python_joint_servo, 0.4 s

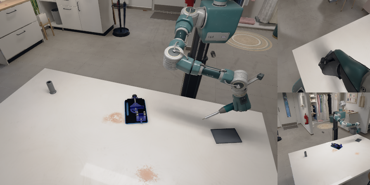R joints 73 24 -88 92 84 -66 55, 465 93 181, -60 19 -78, 78 36 -51, 0, tips 34 65 101, 21 42 63, 6 37 68, -9 30 67, -20 28 67. Torso joints 766. Base. Camera 1165 -444 886, -75 -1 -66, -2 100 0
arm.servo_j([1.270, 0.414, -1.534, 1.599, 1.460, -1.155, 0.960])
arm.gripper.move(0.000)
arm.move_thumb(0.034, 0.065, 0.101)
arm.move_index(0.021, 0.042, 0.063)
arm.move_middle(0.006, 0.037, 0.068)
arm.move_ring(-0.009, 0.030, 0.067)
arm.move_little(-0.020, 0.028, 0.067)
torso.move(0.766)
base.move(0.000, 0.000, 0.000)

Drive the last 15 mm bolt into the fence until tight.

arm.servo_j([1.279, 0.589, -1.488, 1.740, 1.344, -1.066, 1.231])
arm.move_thumb(0.034, 0.066, 0.101)
arm.move_index(0.021, 0.043, 0.062)
arm.move_middle(0.005, 0.042, 0.056)
arm.move_ring(-0.010, 0.043, 0.050)
arm.move_little(-0.022, 0.038, 0.047)
